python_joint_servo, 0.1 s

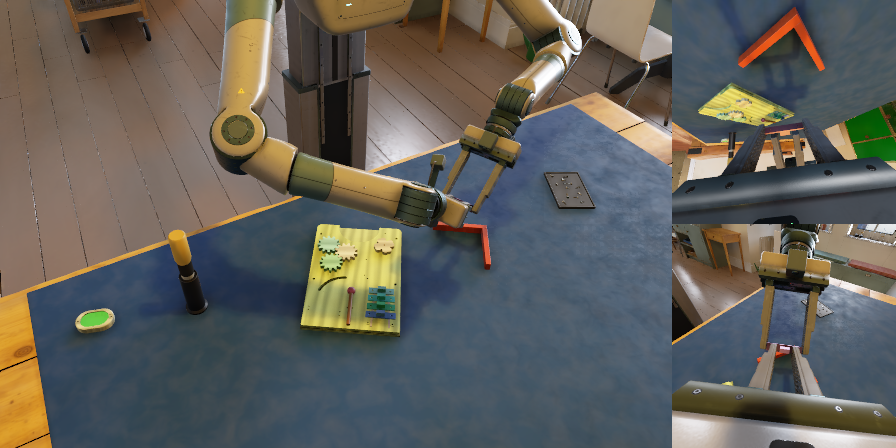R joints 56 32 -79 83 -63 63 -82, 529 -9 918, -35 73 -58, 91 42 -2, 28. L joints 31 40 -63 117 47 -41 -1, 520 13 911, 33 -73 -60, 91 42 -1, 67. Torso joints 843. Base. Camera 1210 -671 1736, -64 34 -69, 47 88 0
right.servo_j([0.971, 0.553, -1.376, 1.454, -1.096, 1.093, -1.437])
right.gripper.move(0.028)
left.servo_j([0.540, 0.699, -1.097, 2.038, 0.812, -0.711, -0.024])
left.gripper.move(0.067)
torso.move(0.843)
base.move(0.000, 0.000, 0.000)

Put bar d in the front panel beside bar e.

right.servo_j([0.967, 0.550, -1.378, 1.456, -1.102, 1.086, -1.434])
left.gripper.move(0.057)
